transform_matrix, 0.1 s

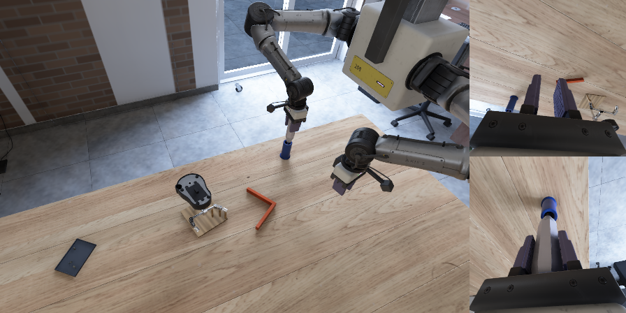R 366 -40 946, 0 0 -100, -11 -99 0, 34. L 423 326 1017, 0 0 -100, 97 23 0, 24. Base. Camera 937 665 1701, -28 -62 -73, -92 39 2
right matrix: 0.994 -0.107 -0.003 0.366 -0.107 -0.994 0.003 -0.040 -0.004 -0.002 -1.000 0.946; gripper: 0.034
left matrix: -0.225 0.974 -0.001 0.423 0.974 0.225 0.001 0.326 0.001 0.000 -1.000 1.017; gripper: 0.024
base: 0.000 0.000 0.000

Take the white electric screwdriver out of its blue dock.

right matrix: 0.994 -0.107 -0.001 0.368 -0.107 -0.994 0.004 -0.041 -0.002 -0.003 -1.000 0.987; gripper: 0.000
left matrix: -0.225 0.974 -0.001 0.453 0.974 0.225 0.001 0.283 0.001 0.000 -1.000 1.011; gripper: 0.014
